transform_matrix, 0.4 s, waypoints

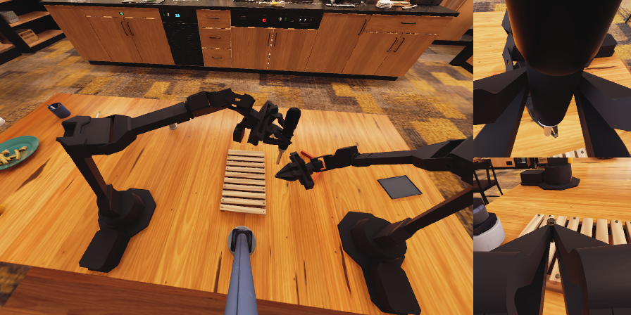R 222 -115 135, -31 94 -17, 95 31 -1, 2. L 237 -104 325, -19 -88 -44, -98 21 0, 29. Camera -87 8 659, 58 6 -81, 11 -99 0
right matrix: -0.043 0.950 -0.309 0.222 0.168 0.311 0.935 -0.115 0.985 -0.012 -0.173 0.135; gripper: 0.002
left matrix: -0.093 -0.977 -0.193 0.237 -0.431 0.215 -0.876 -0.104 0.897 0.002 -0.441 0.325; gripper: 0.029

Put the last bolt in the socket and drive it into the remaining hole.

right matrix: -0.026 0.964 -0.264 0.234 0.125 0.265 0.956 -0.113 0.992 -0.008 -0.127 0.163; gripper: 0.000
left matrix: -0.093 -0.977 -0.193 0.241 -0.431 0.215 -0.876 -0.104 0.897 0.002 -0.441 0.323; gripper: 0.025
